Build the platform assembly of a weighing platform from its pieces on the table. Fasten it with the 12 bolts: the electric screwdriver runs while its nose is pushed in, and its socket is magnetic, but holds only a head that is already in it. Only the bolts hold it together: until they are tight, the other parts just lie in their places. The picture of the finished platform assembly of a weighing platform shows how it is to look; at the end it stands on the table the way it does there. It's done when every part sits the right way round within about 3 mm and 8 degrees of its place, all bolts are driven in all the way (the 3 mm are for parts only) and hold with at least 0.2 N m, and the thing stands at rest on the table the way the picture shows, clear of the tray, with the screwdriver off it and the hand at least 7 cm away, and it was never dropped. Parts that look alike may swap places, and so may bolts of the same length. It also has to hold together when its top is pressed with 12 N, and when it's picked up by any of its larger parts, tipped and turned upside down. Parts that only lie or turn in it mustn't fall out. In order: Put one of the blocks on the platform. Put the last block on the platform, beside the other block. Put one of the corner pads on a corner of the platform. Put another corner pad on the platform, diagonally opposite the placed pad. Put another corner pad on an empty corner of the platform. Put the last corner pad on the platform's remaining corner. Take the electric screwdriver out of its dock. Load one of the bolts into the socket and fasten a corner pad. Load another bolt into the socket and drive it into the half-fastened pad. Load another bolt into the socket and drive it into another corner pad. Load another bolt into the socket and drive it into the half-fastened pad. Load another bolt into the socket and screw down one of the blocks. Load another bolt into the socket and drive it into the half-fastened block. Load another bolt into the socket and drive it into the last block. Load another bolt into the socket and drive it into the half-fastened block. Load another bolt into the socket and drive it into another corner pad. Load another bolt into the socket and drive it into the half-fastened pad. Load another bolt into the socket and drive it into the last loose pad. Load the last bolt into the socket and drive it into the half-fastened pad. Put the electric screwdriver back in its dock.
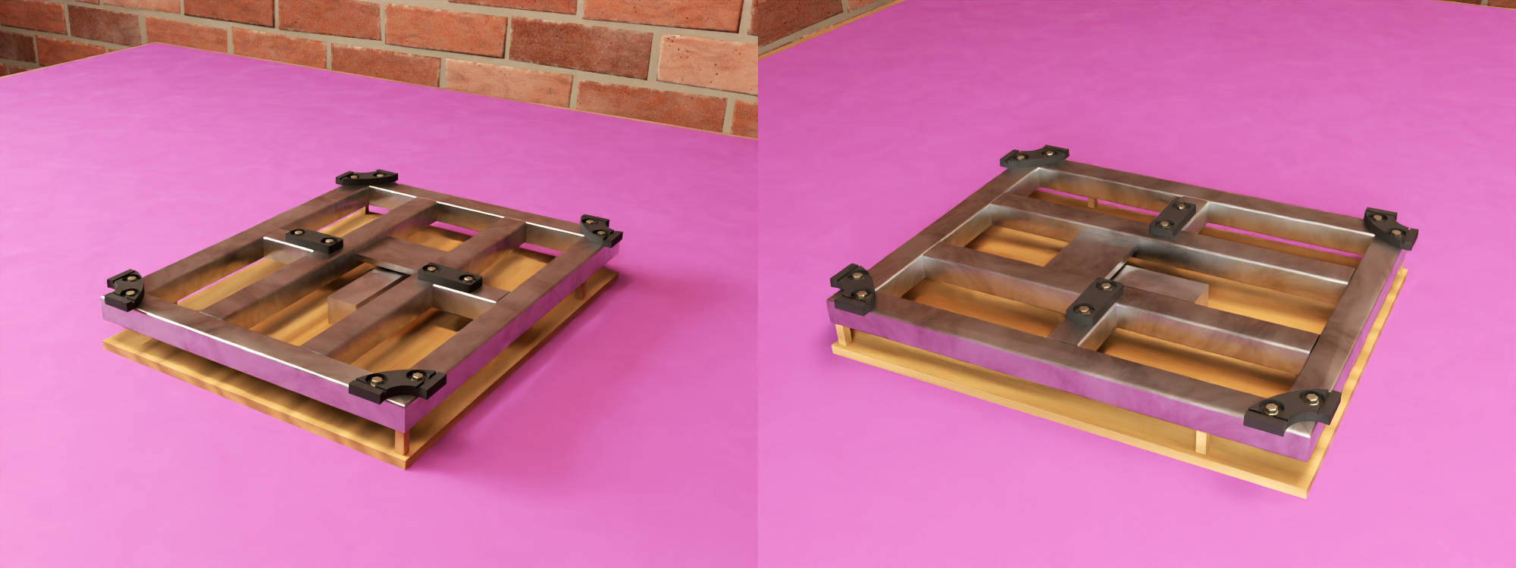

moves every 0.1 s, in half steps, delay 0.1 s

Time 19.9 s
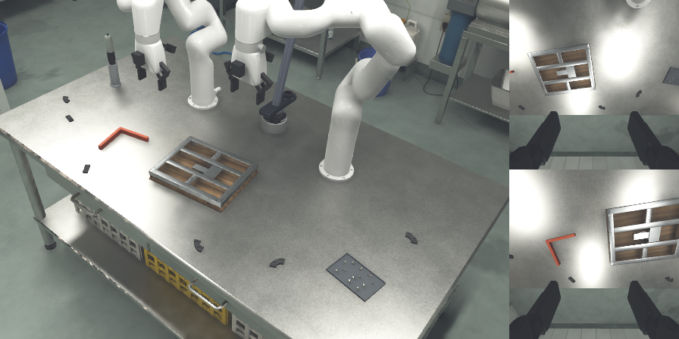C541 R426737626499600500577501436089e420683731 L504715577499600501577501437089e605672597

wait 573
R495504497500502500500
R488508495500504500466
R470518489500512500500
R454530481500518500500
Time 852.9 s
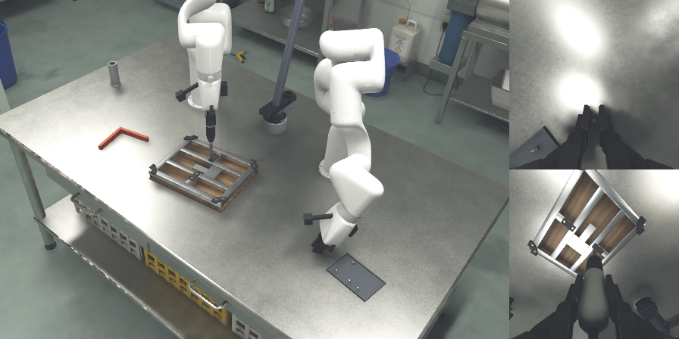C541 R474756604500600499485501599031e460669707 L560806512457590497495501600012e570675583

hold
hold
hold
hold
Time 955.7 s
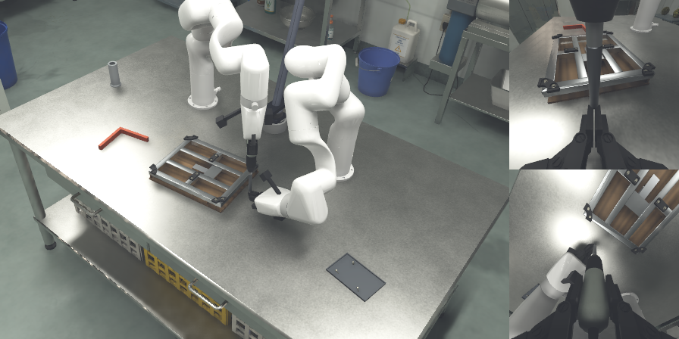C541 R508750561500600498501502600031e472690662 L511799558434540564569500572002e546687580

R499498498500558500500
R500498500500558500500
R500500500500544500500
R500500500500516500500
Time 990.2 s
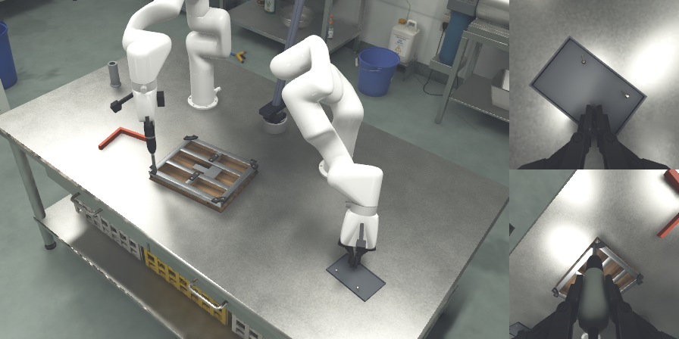C541 R426756587501600499485501599031e453673689 L584805497493590458401500517006e536692587

R502480499 L482470509
R502464499 L463472518
R502452499 L445482529
R501456498 L433494538e497494567
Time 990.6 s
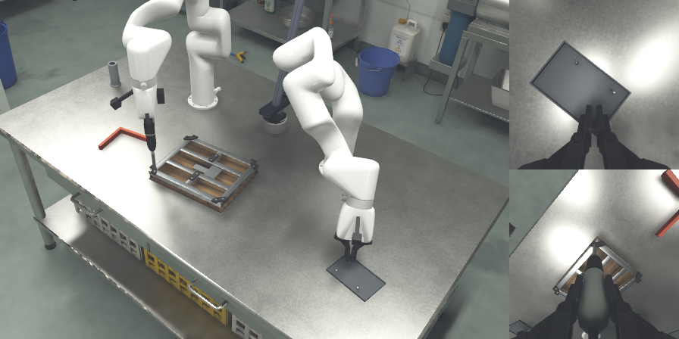C541 R426752587501600498485502599031e453673690 L580799500493590458401500517006e538688595

R500470500 L428510541
R498478501 L435520538
L450526530
R500496500 L468524519
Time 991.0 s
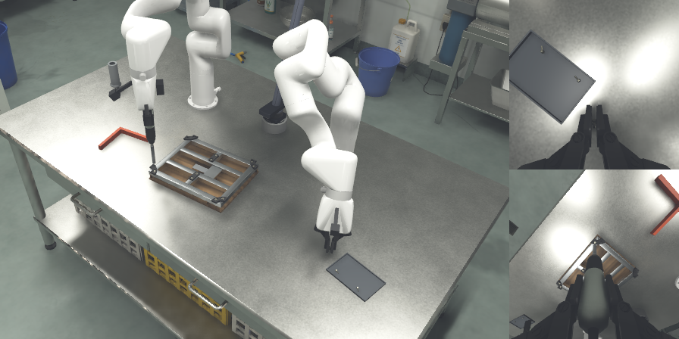C541 R426745587500600499485502599031e453672691 L565801508493590458401500517006e538687608

L482520509
L494514502
L500510500
L498506501
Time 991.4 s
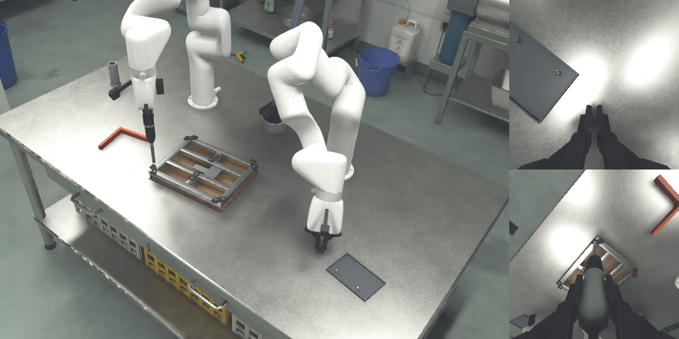C541 R426745587500600499485502599031e453672691 L561805510493590458401501517006e535690609

L500504500
L502502499500500500514
L502502499500500500506
hold
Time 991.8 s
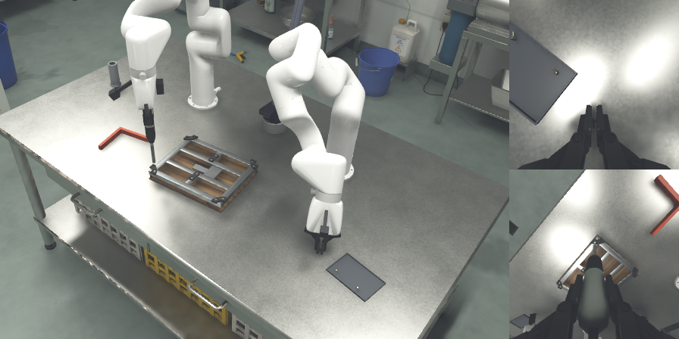C541 R426745587501600499485501599031e453672691 L561806510493590458401500517007e534690608

hold
L498502501
hold
hold
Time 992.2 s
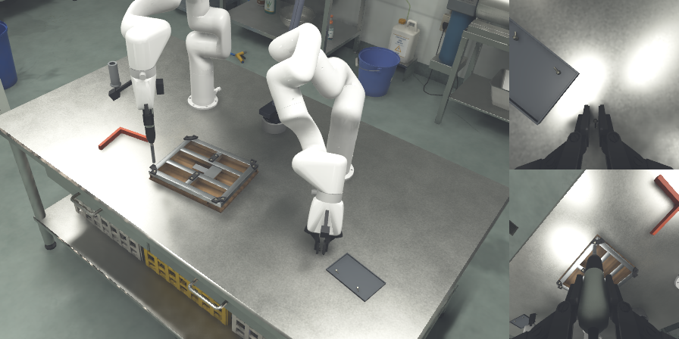C541 R426745587501600499485501599031e453672691 L561806510493590458401501517013e534690608

hold
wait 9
L498500501
L498498501
L499490502504500499500
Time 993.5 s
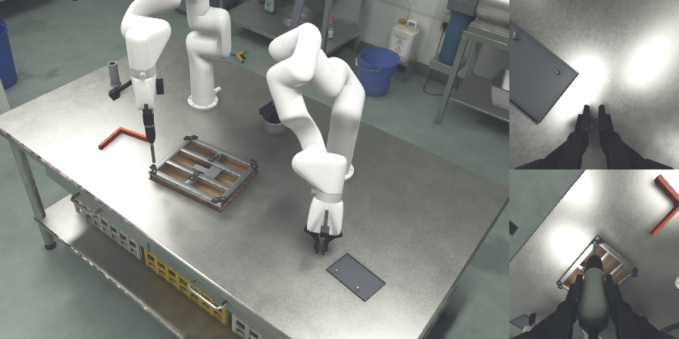C541 R426745587501600499485501599031e453672691 L561806510493590458401501517012e534690608

L501482504508500498497
L501478512520500497500
L502478522534500495500e527478509
L504480532547500492500
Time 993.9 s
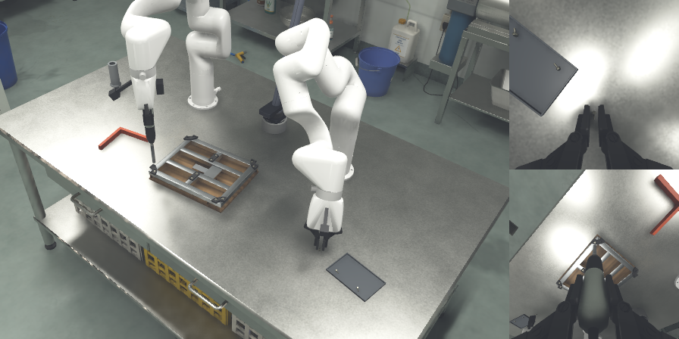C541 R426745587501600499485501599031e453672691 L561802512495595468401500517008e539686609

L506486540555500490500
L513488540557500489500
R500498500 L512494536551500491500e482516453
L507498525535500493500
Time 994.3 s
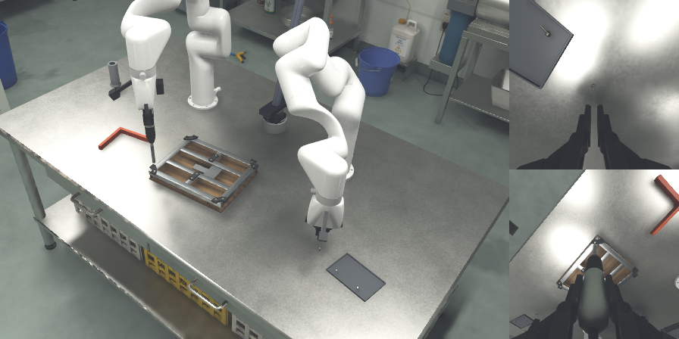C541 R426745587500600499485502599031e453672691 L563799520502600506402501517008e538687607

L504500514520500497500
L502500506510500499500
hold
hold
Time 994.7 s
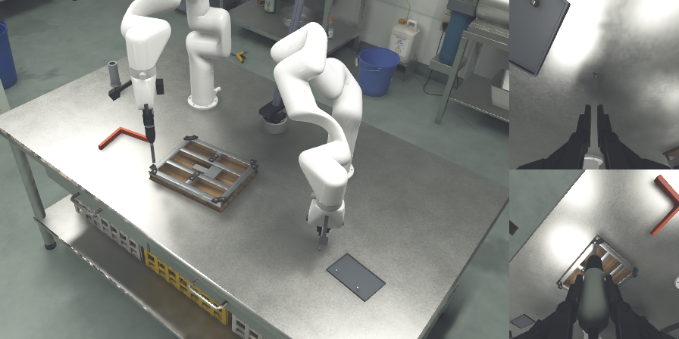C541 R426745587501600499485502599031e453672691 L563799523504598520402501517008e536689601

hold
hold
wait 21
L498502494
L496508486
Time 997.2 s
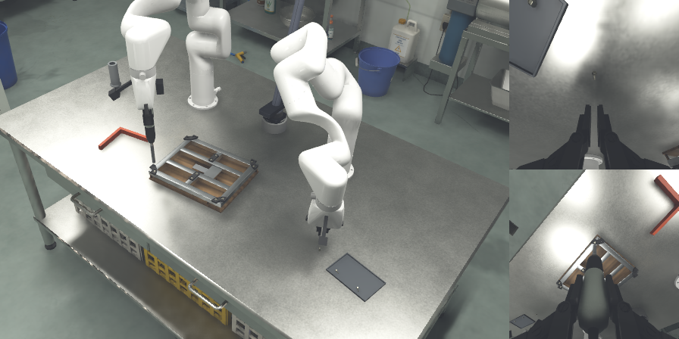C541 R426745587501600499485501599031e453672691 L563799523504598520402501517008e536689601

L493514475500498500500
L491520467500496500500
L492520471
L496518486
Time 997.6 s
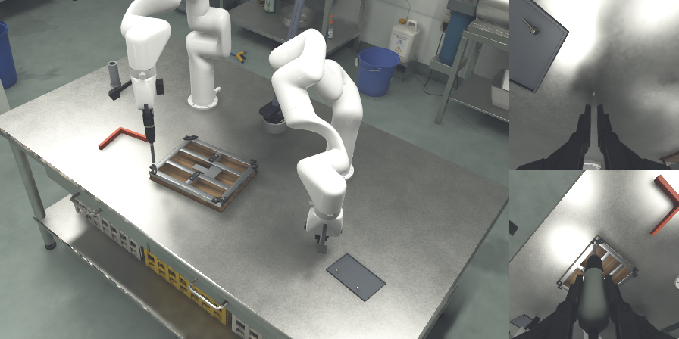C541 R426745587500600498485502599031e453672691 L562803517504598520401501516008e535691595

L498514494
L499512498
L501510498
L502508499
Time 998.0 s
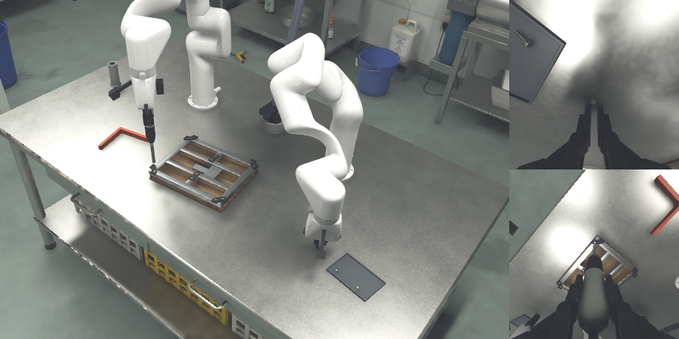C541 R426745587501600499485502599031e453672691 L561806516504598520401501516008e534692592

L500506500
L500504500
L500504500
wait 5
L500506500
hold
hold
L498506501500500500492
hold
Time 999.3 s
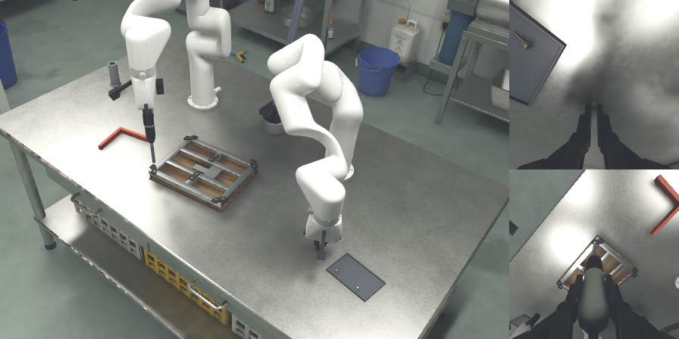C541 R426745587501600499485502599031e453672691 L562806516504598520401501515008e534693592

hold
hold
hold
hold
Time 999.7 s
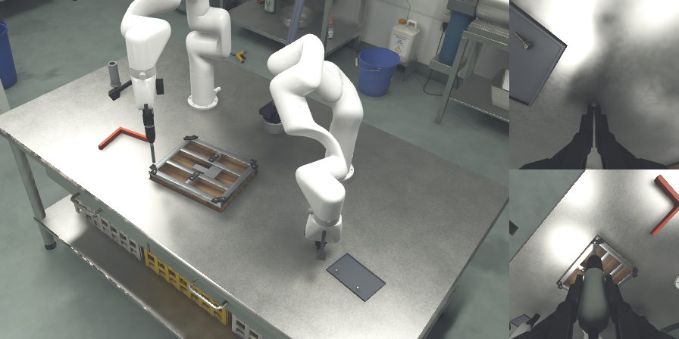C541 R426745587501600499485502599031e453672691 L562807516504598520401501515002e534693592

hold
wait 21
L498502501
L499498502
L499488504502502501500
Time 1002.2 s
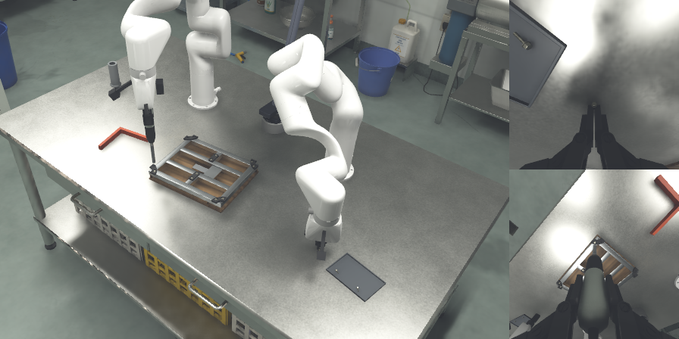C541 R426745587501600499485501599031e453672691 L562807516504598520401501515002e534693592

L500476508503506503500
L501472527505516511500e522474521
L497474550509528518500
L495478567511540528500
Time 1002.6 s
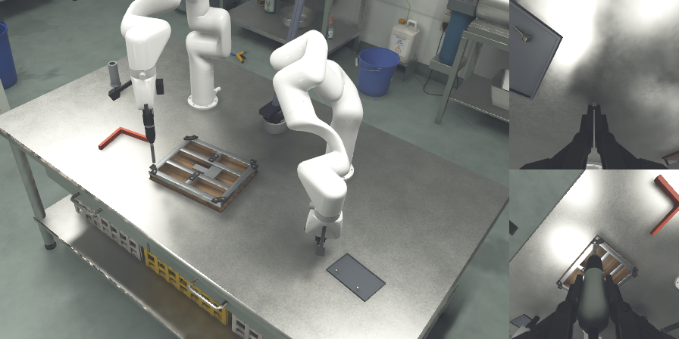C541 R426745587501600499485501599031e453672691 L561802519501598522402497521002e537689594

L491480577513550534500
L486484582512552538500e572452523
L481486579511552541500
L478488576509552543500
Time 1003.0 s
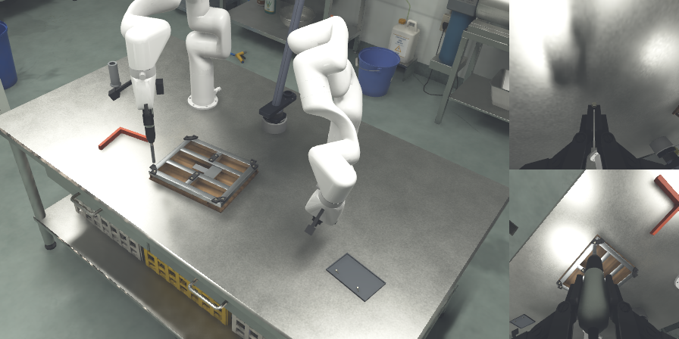C541 R426745587501600499485501599031e453672691 L559798535487594531419472552002e551679600

L474490569506552546500
L467492562502550549500
L462494553500548549500
L454496545499546550500
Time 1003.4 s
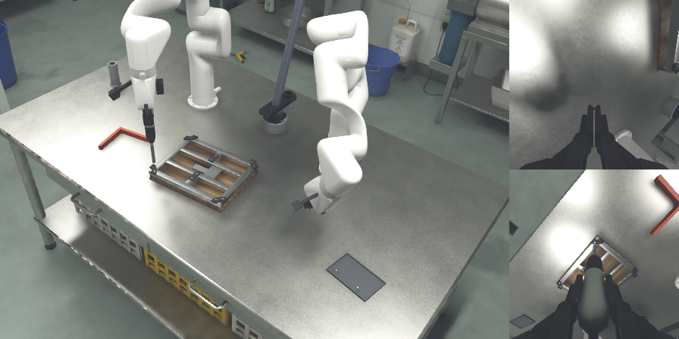C541 R426745587501600499485501599031e453672691 L554796550470586542459449575002e564673603

L448498538495544553500
L442502530492542556500
L437504521489540554500e666514415
L428504510486536555500
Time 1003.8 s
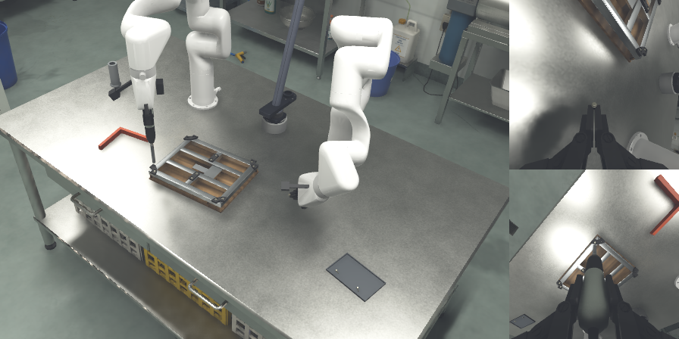C541 R426745587500600499485502599031e453672691 L543795559455572553508445583002e584670594

L420506504484534558500
L419506498484530558500
L417506497482530558500
L422506493481524553500e540582415
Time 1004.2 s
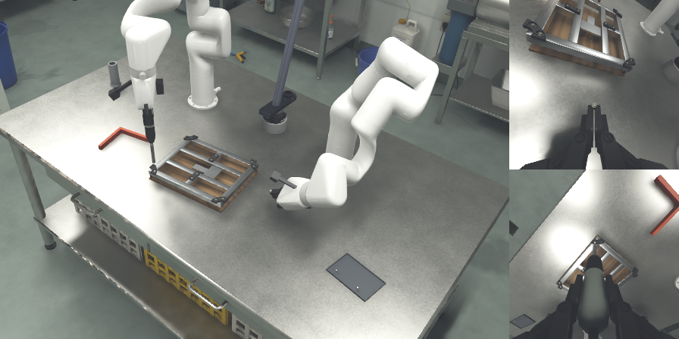C541 R426745587500600498485502599031e453672691 L527797560442556559550467580002e612683572

L434506492483518546500
L451504494488512534500
L472502497494506518500
L487500497498502507500
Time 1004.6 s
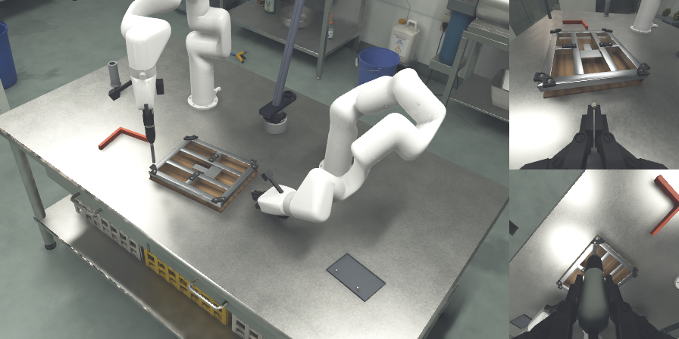C541 R426745587500600499485502599031e453672691 L513798559435542563569497573002e619699556

L496500499499500502500
L500500500
hold
hold
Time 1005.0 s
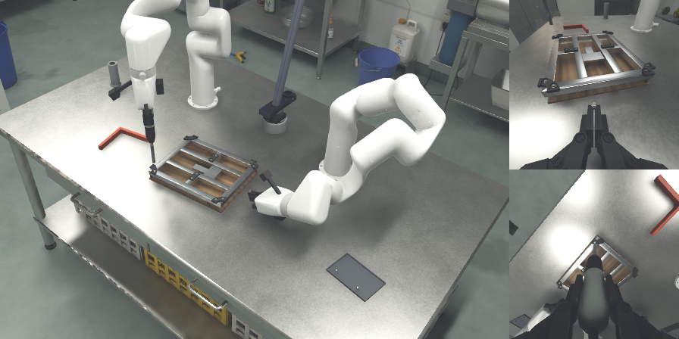C541 R426745587501600499485502599031e453672691 L511798559434540563569500572002e619702555

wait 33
R504498499
R512498497500498500500
R531496492500492500500
R558492483500486500500
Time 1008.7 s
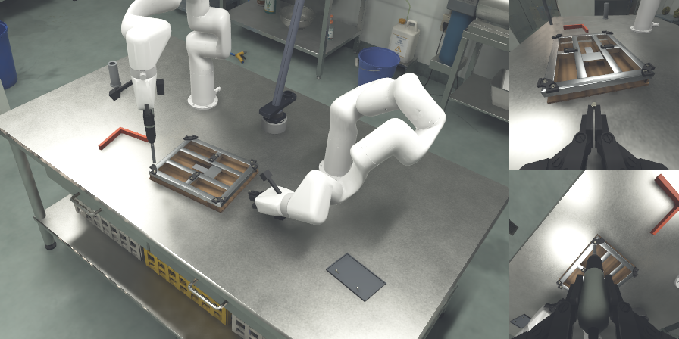C541 R427745587501600499484502599031e454672691 L511798559434540563569500572002e619701555

R578488475500484500500
R588488473501482502500
R586490473501480502500
R592490474500478500500
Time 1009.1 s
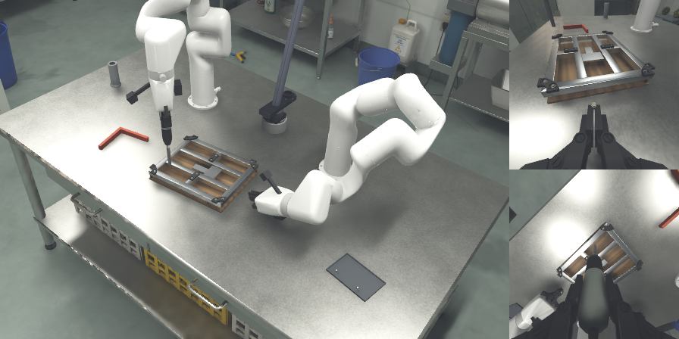C541 R442743583500600499473501596031e455673689 L511798559434540563569500572002e619701555

R592492474499478498500
R590492472499480498500
R590498472500480500500
R592500472498480501500
